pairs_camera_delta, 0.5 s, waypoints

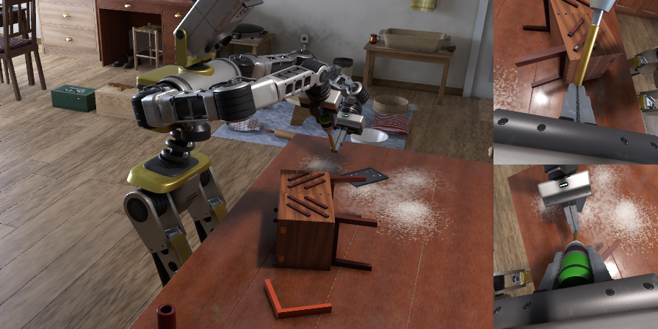R 231 -129 1678, 28 54 80, 86 23 -45, 37. L 276 -51 1804, -39 86 -32, -86 -23 45, 2. Base. Camera 885, 2 -91 -41

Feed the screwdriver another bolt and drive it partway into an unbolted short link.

R: position x=-1 y=-2 z=-2 grip=-37 | L: position x=+0 y=-1 z=+0 rotation rx=-0.3 ry=+0.0 rz=+0.0 grip=+15
